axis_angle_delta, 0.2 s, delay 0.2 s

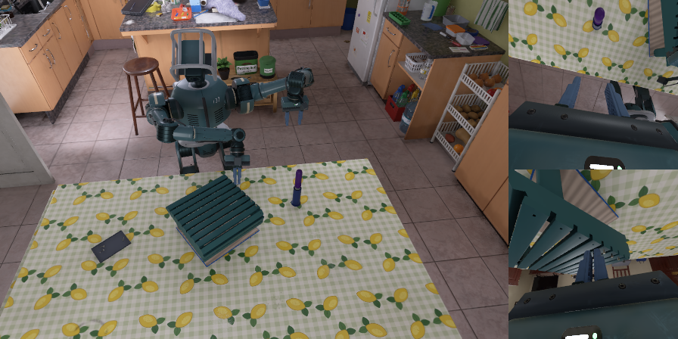R 481 56 208, 58 -20 -79, 20 97 -10, 5. L 389 352 404, 0 0 -100, -18 -98 0, 46. Base. Camera 1496 -163 1283, -69 20 -70, 30 95 -2

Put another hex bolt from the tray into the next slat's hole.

right position: -0.1 0.0 -0.7; rotation: 0.90 -0.26 -0.34 0.2; gripper: 0.0
left position: 0.0 0.0 0.0
base: 0.0 0.0 0.0
